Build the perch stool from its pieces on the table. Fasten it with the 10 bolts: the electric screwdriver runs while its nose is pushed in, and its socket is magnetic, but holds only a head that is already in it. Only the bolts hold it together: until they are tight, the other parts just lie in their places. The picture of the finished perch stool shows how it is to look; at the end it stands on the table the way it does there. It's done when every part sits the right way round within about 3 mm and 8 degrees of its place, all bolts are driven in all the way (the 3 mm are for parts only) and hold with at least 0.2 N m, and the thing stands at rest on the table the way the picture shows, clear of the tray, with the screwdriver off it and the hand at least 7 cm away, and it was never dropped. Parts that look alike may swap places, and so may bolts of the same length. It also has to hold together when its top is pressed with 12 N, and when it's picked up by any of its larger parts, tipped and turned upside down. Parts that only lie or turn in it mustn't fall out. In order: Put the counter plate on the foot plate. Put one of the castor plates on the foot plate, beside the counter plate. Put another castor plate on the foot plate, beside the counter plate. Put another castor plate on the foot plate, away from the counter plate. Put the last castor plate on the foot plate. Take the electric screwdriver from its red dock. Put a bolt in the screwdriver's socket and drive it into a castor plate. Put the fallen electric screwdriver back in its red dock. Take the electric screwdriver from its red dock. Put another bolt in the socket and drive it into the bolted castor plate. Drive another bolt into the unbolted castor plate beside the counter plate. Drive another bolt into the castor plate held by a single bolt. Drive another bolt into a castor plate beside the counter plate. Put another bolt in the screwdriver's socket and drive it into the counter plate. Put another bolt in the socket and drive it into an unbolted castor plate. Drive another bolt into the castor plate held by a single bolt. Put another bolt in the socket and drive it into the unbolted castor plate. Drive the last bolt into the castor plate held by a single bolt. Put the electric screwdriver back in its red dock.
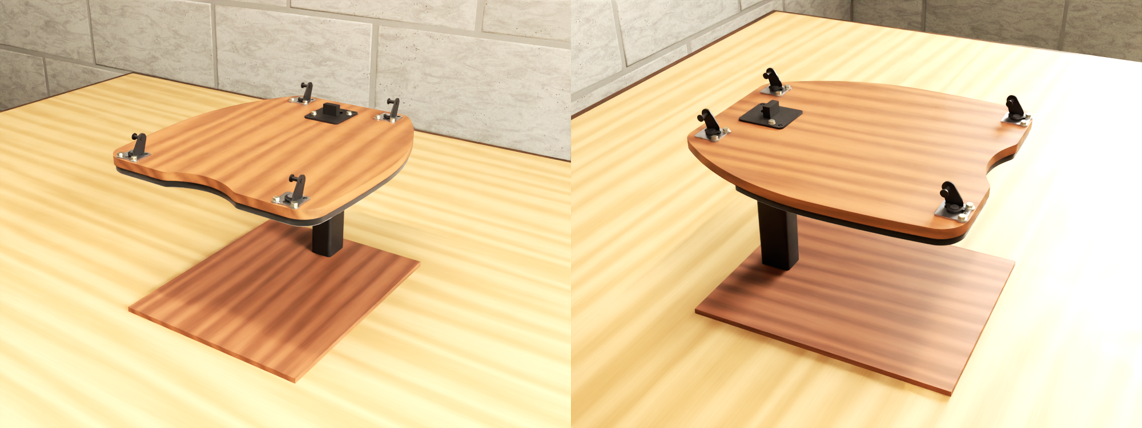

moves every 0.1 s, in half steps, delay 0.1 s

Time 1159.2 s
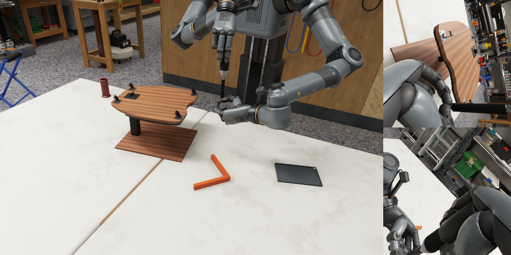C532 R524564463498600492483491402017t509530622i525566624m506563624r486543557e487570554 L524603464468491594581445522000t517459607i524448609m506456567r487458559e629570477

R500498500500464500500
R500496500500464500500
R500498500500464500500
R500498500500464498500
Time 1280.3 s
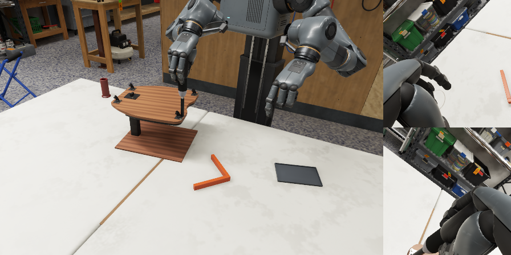C532 R491577449494599491449490415019t510529623i525566624m506564624r486543556e483567554 L559583417499600500567500575046t516496622i527411624m506456575r487459566e639573486

hold
hold
hold
hold
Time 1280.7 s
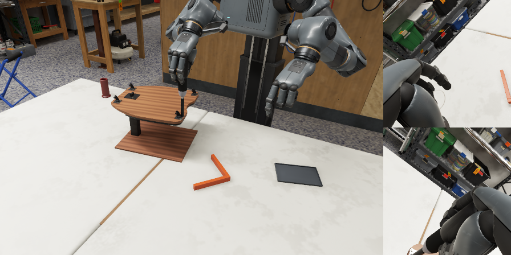C532 R491577449494599491449490415019t510529623i525566624m506565624r486543556e483567554 L559583417499600500567500575046t516496622i527411624m506456575r487459566e639573486

hold
hold
hold
hold
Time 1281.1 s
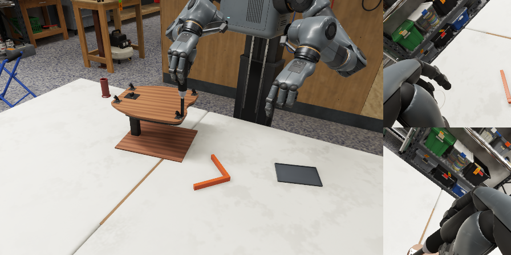C532 R491577449494599491449490415019t510529623i525566624m506564624r486543556e483567554 L559583417499600500567500575046t516496622i527411624m506456575r487459566e639573486

hold
hold
hold
hold
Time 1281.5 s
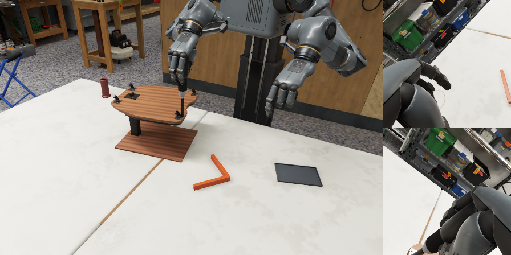C532 R491577449494599491449490415019t510529623i525566624m506564624r486543556e483567554 L559583417499600500567500575046t516496622i527411624m506456575r487459566e639573486

hold
hold
hold
hold
